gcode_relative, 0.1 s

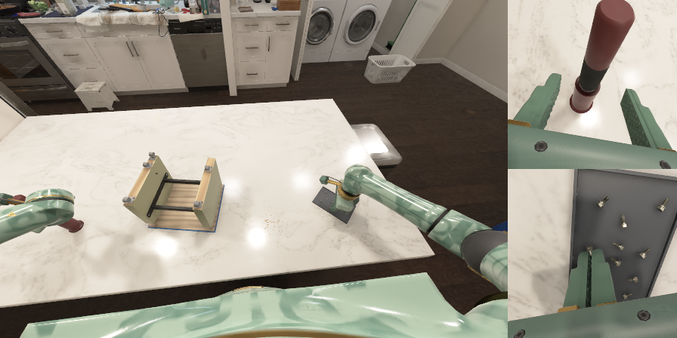R 395 -358 17, 0 0 -100, 90 -43 0, 2. L 415 596 160, 30 73 -62, 92 -38 0, 64. Base. Camera 117 -8 680, 60 -6 -79, -11 -99 0

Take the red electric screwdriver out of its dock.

T1 G91 G1 X0.1 Y0.0 Z2.3 A0.0 B0.0 C0.0 S0.1
T2 G91 G1 X0.9 Y1.9 Z-1.7 A0.0 B0.0 C0.0 S67.4
